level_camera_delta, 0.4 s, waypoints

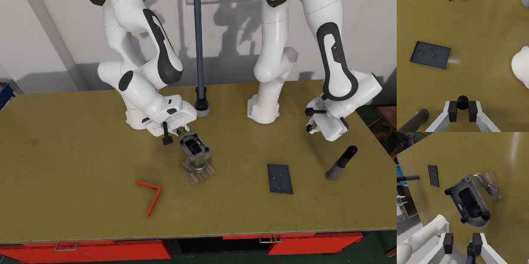R -90 605 557, 53 85 1, -85 53 5, 27. L 461 699 636, -53 85 -1, -9 -4 100, 16. Camera 884, -3 74 67, 100 4 0

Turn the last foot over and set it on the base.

R509475492499497446500 L414467476498502526484
